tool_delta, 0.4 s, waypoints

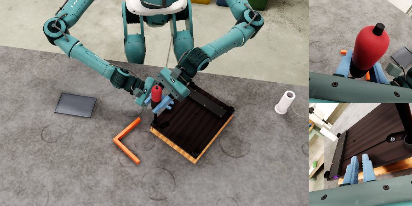R 60 1003 637, 88 36 -32, -47 46 -76, 11. L -3 876 553, -69 52 -51, -60 -1 80, 34. Base. Camera 1830, 0 84 54, 100 0 0

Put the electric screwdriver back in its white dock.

R496501502500497501501 L505499496501500499476 B500500500
